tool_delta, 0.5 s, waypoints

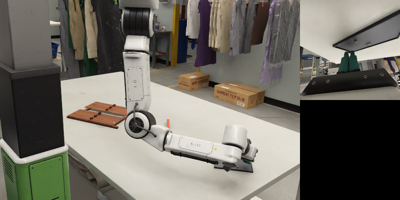R 399 610 1125, 45 68 58, -79 0 61, 6. Base. Camera 644, 1 32 95, 100 -3 0

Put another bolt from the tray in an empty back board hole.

R474551483482541474494 B500500500
